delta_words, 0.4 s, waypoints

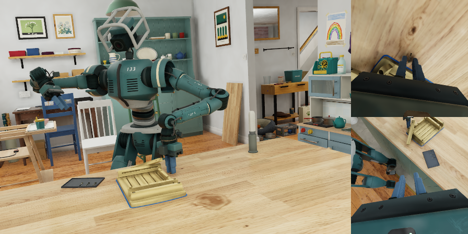R -539 152 1461, 59 77 -25, -22 -15 -96, 24. L -51 430 1259, 0 100 0, 70 0 -72, 16. Base. Camera 447, -1 16 99, 100 8 0

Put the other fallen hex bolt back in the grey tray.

R right 0 L left 1 down 5 away 1
